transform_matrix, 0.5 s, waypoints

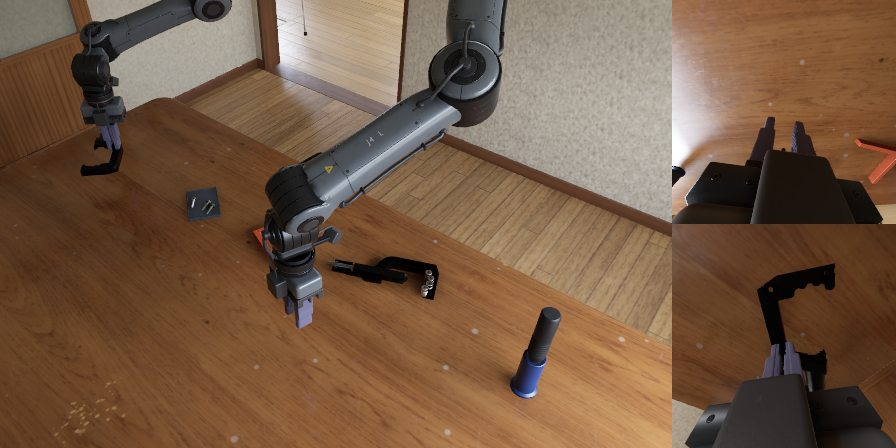R 369 -535 839, 0 0 -100, 73 -69 0, 7. L 511 246 879, 0 0 -100, -29 -96 1, 27. Base. Camera 969 710 1664, -58 -48 -66, -63 77 0
right matrix: 0.686 0.727 0.004 0.369 0.727 -0.686 -0.003 -0.535 0.001 0.005 -1.000 0.839; gripper: 0.007
left matrix: 0.958 -0.288 -0.004 0.511 -0.288 -0.958 -0.005 0.246 -0.002 0.005 -1.000 0.879; gripper: 0.027
base: 0.000 0.000 0.000

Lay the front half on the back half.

right matrix: 0.686 0.727 0.002 0.368 0.727 -0.686 0.000 -0.535 0.002 0.001 -1.000 0.856; gripper: 0.000
left matrix: 0.958 -0.288 -0.003 0.511 -0.288 -0.958 -0.004 0.245 -0.002 0.005 -1.000 0.879
